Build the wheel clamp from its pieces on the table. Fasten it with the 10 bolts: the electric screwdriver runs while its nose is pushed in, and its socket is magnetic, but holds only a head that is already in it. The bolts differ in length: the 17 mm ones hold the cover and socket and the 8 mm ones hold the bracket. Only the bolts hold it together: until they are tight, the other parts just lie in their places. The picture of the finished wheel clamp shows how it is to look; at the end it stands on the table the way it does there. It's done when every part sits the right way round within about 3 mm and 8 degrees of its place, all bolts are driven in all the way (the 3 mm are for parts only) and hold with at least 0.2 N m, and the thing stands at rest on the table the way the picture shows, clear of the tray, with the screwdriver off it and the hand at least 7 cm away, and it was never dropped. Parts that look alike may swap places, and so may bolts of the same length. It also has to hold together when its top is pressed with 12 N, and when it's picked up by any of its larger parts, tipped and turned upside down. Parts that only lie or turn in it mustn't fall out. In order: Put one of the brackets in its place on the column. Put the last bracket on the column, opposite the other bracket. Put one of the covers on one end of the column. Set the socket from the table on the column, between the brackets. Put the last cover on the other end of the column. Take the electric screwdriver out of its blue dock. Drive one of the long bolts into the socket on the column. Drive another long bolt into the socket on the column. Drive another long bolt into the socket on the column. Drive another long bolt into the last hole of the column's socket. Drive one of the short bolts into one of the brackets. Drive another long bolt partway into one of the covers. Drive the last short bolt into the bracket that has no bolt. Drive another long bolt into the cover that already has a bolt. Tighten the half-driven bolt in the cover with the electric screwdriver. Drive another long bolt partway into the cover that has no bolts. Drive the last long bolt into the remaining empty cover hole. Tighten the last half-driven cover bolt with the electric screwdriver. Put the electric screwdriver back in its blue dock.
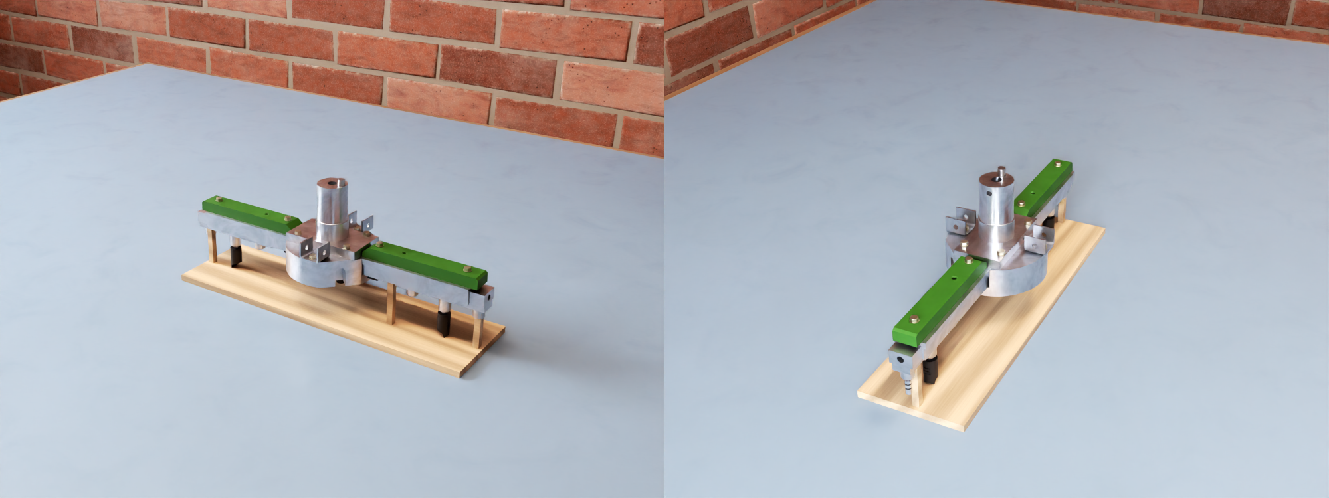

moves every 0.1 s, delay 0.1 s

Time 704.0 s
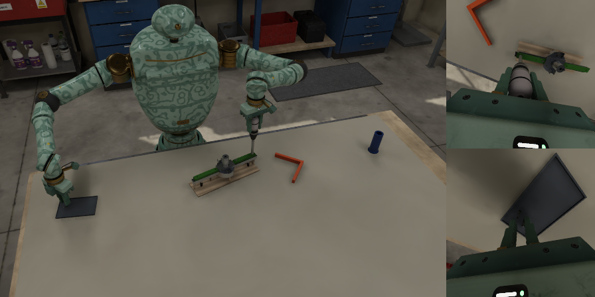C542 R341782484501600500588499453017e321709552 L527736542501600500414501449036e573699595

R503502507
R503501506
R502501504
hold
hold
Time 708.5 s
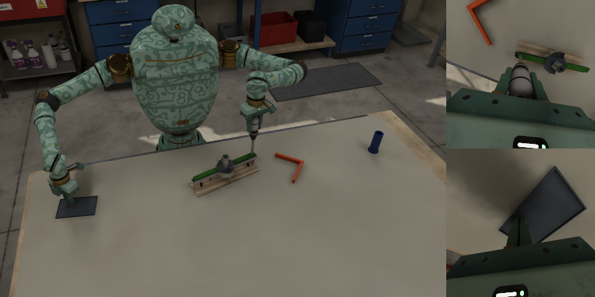C542 R345786487501600500588499453002e321710552 L527736542501600500414501449036e573699596

R505499501
R503499501
hold
R500500501
hold
hold
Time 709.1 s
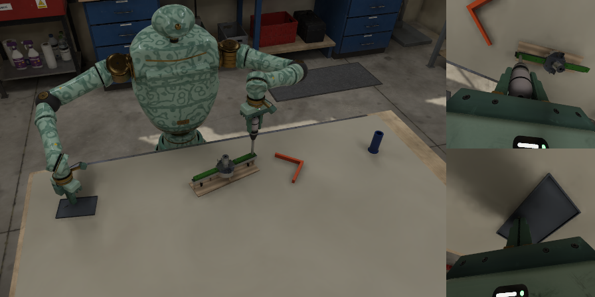C542 R347786487501600500588499453002e321710552 L527736542501600500414501449036e573699596

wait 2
R500500500500500501508
hold
R501499500500500500500
hold
R500499499
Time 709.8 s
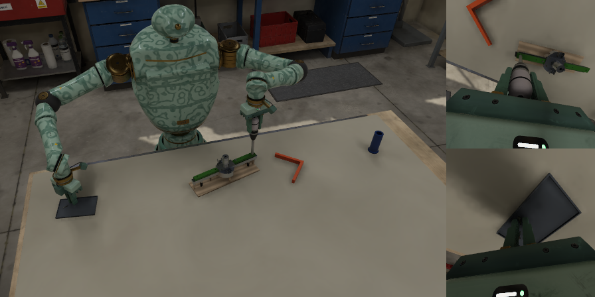C542 R347786487501600500588499453010e321711552 L527736542501600500414501449036e573699596

R500500498
R501500497
R500500496
R500500497
R500501498
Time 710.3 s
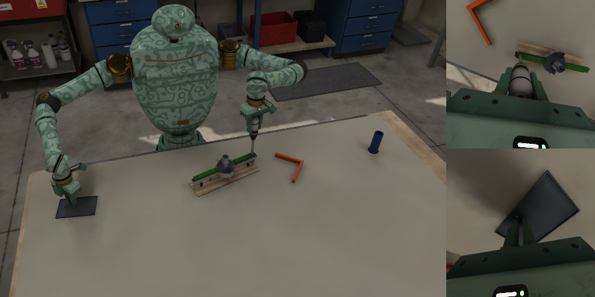C542 R347786486501600500588499453010e322711551 L527736542501600500414501449036e573699596

hold
hold
hold
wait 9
R500500500500500500490
hold
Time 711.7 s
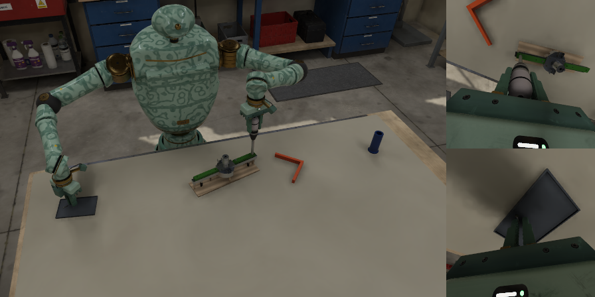C542 R347786485501600500588499453010e322711551 L527736542501600500414501449036e573699596

hold
hold
R500497500
R500489500
R500482500
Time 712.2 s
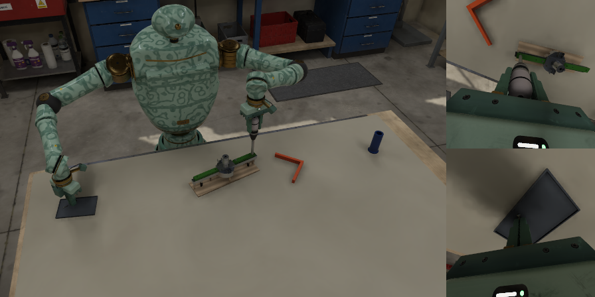C542 R347786485501600500588499453002e322711551 L527736542501600500414501449036e573699596

R500480500
R500484500
R500491500
L500504501
hold
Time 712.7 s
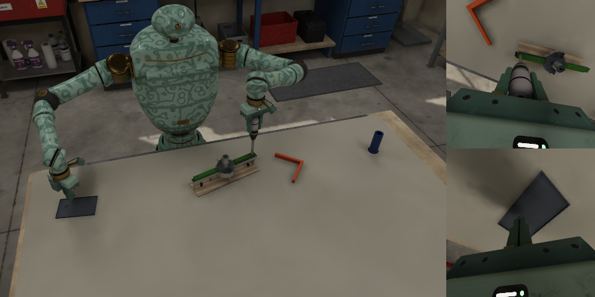C542 R347778485501600500588499453002e321708552 L527736542501600500414501449036e573699596

hold
hold
R500500501
hold
L500503501
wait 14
R506499502500502499500 L500502500501498501500
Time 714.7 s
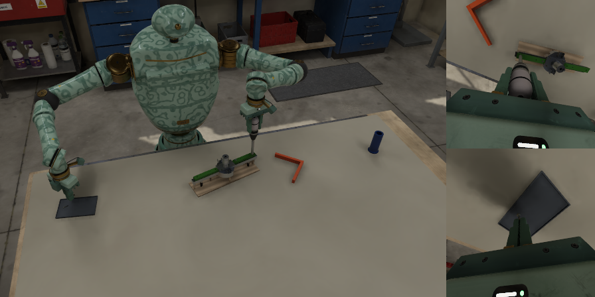C542 R347778485501600500588499453002e321708552 L527736542501600500414501449036e573699596

R516499505500504497500 L500499500501494501500
R532496510500507493500 L499491501500493500500
R547493515501511489500 L499481502
R555492519502513487500 L496478500
R556494520502513487500 L491486496500501501500
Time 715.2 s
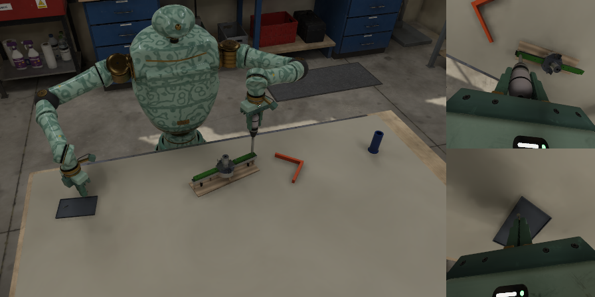C542 R362776490512599499581490442002e320709552 L526731542501600500418501443036e573696595

R558496520503513487500 L479494487500503500500
R559497520504513487500 L465497478501504500500
R558497521504513487500 L461500476500504500500
R556496522504513487500 L467504481500503501500
R557494523505513487500 L480507489
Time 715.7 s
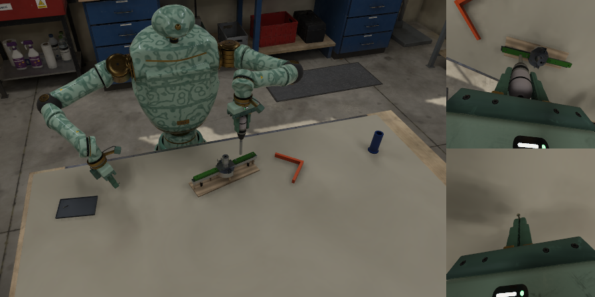C542 R392774500534594499561478424002e322713551 L512730533501600501415501448036e565692582

R560492522506513486500 L492507495
R560492520506512486500 L498504499
R558492518506512487500
R555493518507511487500 L500499501
R555493518508511487500
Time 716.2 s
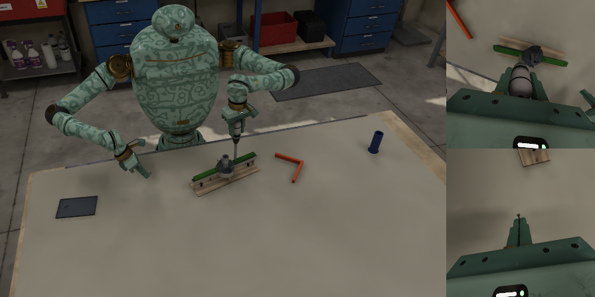C542 R422770510554584499537476410002e328722547 L509732531500600501414500448036e562694578

R557492520508511487500
R559492523509511487500
R558492523509510487500
R557492521509510487500
R555492518509509487500
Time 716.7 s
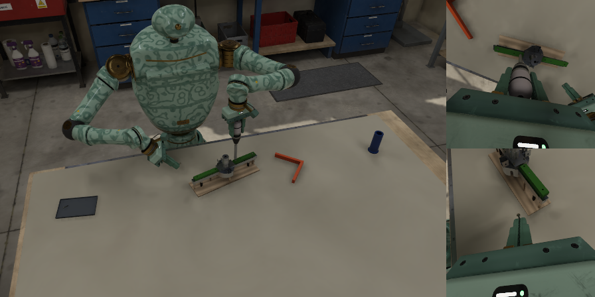C542 R449767520570571500516484403002e343737543 L509732531500600501414500448036e562695578

R553493517510509487500
R543494514508507490500
R530495510506505493500
R517497505503503496500
R507498502501501498500
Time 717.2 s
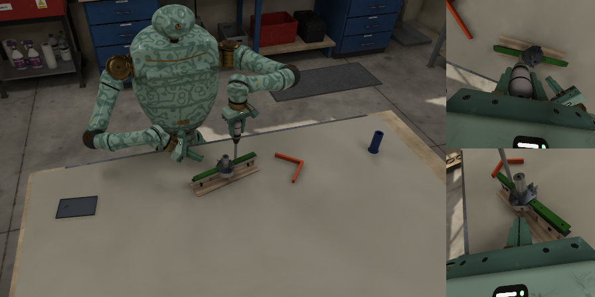C542 R472764528582557499501498400002e360751545 L509732531500600501414500448036e562695578

R501500501
hold
hold
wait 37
L501499500
L501500500
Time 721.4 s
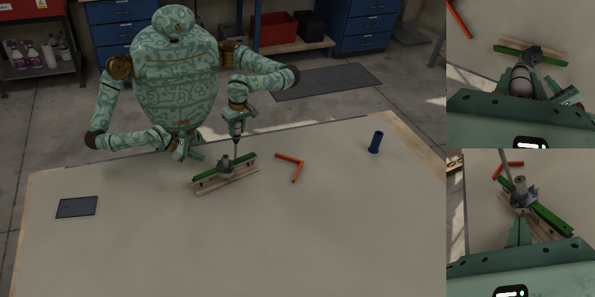C542 R474764528583555499500499400002e361752545 L509732531500600501414500448036e562695578

L500501501
L500502501
L500501501
L500501501
hold
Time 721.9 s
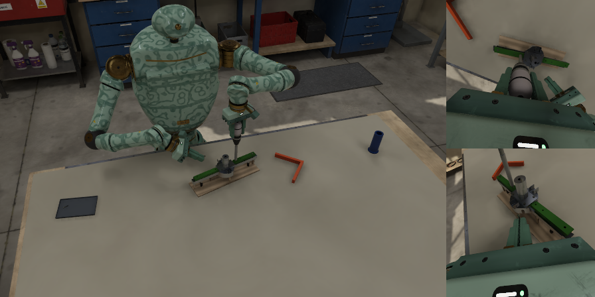C542 R474764528583555499500499400002e361752545 L509734531500600501414500448036e562696578

L500500501
L500498501
hold
hold
hold
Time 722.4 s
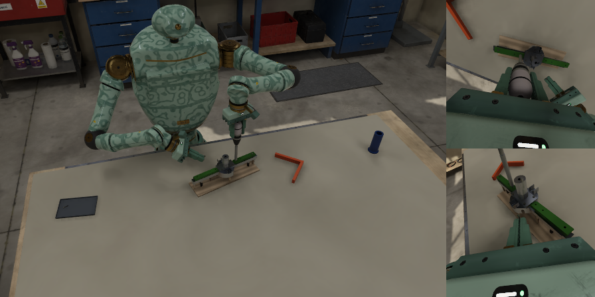C542 R474764528583555499500499400002e361752545 L509734531500600501414500448036e562696578

hold
hold
hold
hold
hold
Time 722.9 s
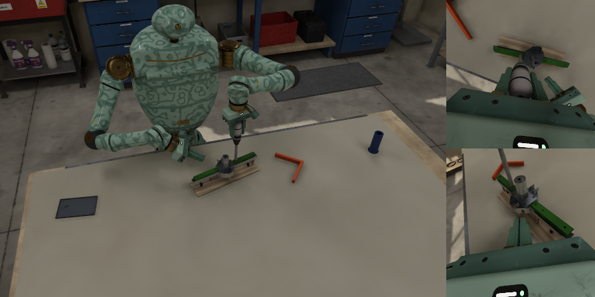C542 R474764528583555499500499400002e361752545 L509734531500600501414500448036e562696578

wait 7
L500500500
L499500500
L499500499
hold
L501500500
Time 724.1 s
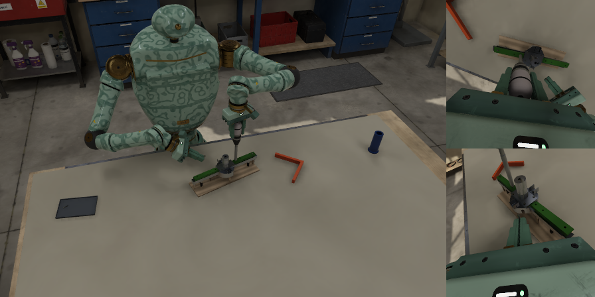C542 R474764528583555499500499400002e361752545 L509734531500600501414501448036e562696578

L501500501
L500500502
hold
hold
L500500500
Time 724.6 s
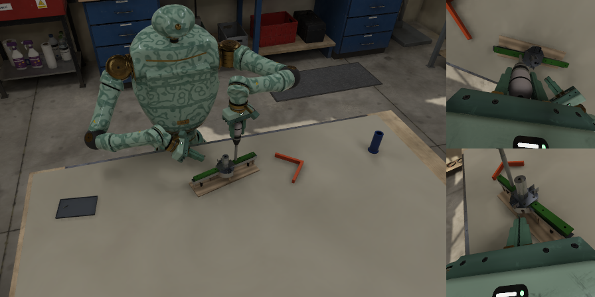C542 R474764528583555499500499400002e361752545 L509734531500600501415500448036e562696578

hold
hold
L500500500
hold
hold
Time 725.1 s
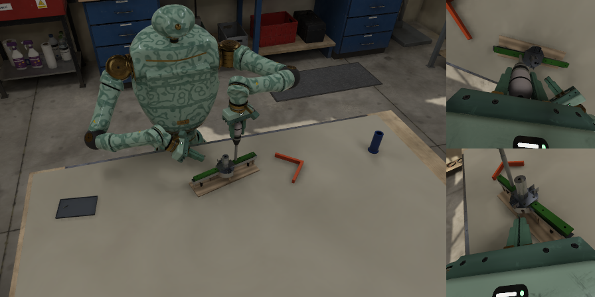C542 R474764528583555499500499400002e361752545 L509734531500600501414500448036e562696578

hold
hold
hold
hold
hold
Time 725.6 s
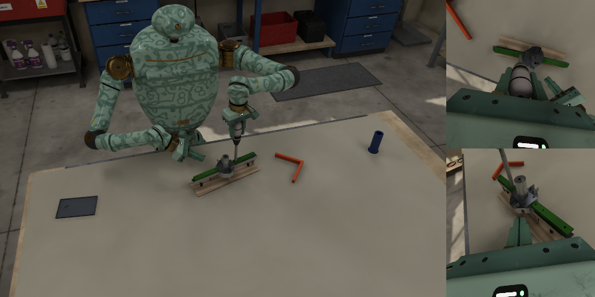C542 R474764528583555499500499400002e361752545 L509734531500600501414500448036e562696578

hold
hold
hold
hold
hold
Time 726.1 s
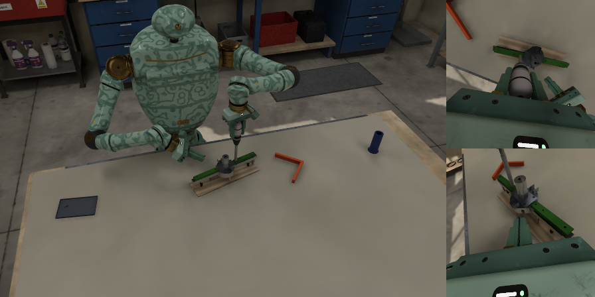C542 R474764528583555499500499400002e361752545 L509734531500600501414500448036e562696578

hold
hold
hold
hold
hold
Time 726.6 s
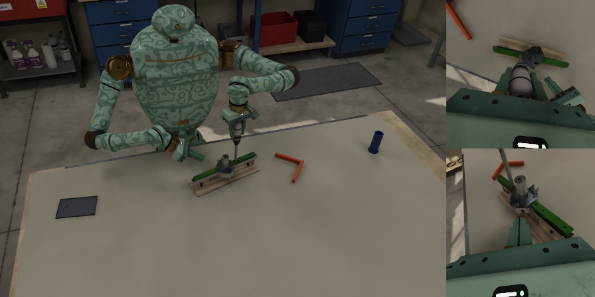C542 R474764528583555499500499400002e361752545 L509734531500600501414500448036e562696578

hold
hold
hold
hold
hold
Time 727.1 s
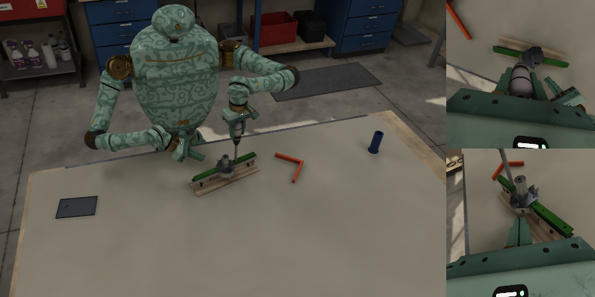C542 R474764528583555499500499400002e361752545 L509734531500600501414500448036e562696578

hold
L500501500
L500503500
hold
L500503501
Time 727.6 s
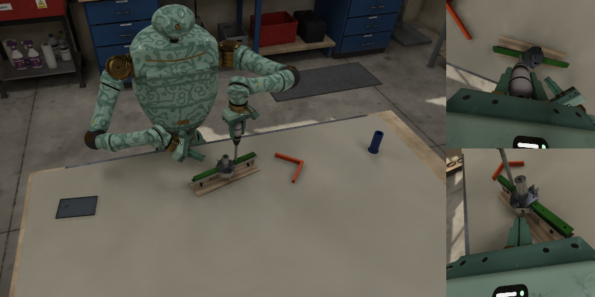C542 R474764528583555499500499400002e361752545 L509734531500600501414500448036e562696578

hold
hold
hold
hold
hold
